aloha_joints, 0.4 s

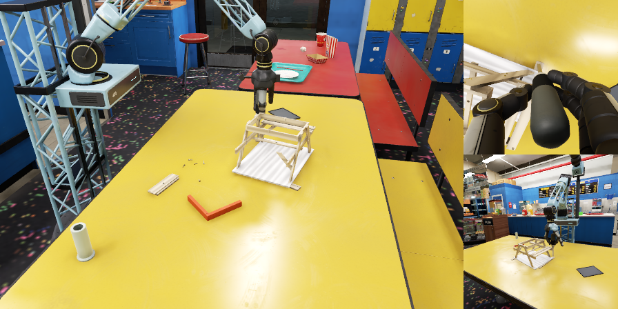R joints -22 42 -22 97 25 45 -104, 756 81 156, 0 5 -100, 0 100 5, 23, tips 0 -21 175, 30 19 177, 0 25 178, -30 95 176. Torso joints 510. Base. Camera 826 -1326 729, -12 86 -49, 99 14 -1
[-0.375, 0.739, -0.391, 1.695, 0.439, 0.793, -1.813, 0.15, 0.000, -0.021, 0.175, 0.030, 0.019, 0.177, 0.000, 0.025, 0.178, -0.030, 0.095, 0.176, 0.510, 0.000, 0.000, 0.000]

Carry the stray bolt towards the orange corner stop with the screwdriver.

[-0.478, 0.756, -0.541, 1.729, 0.581, 0.788, -1.293, 0.05, 0.000, 0.002, 0.165, 0.030, -0.002, 0.168, 0.000, 0.007, 0.172, -0.030, 0.095, 0.176, 0.509, 0.000, 0.000, 0.000]
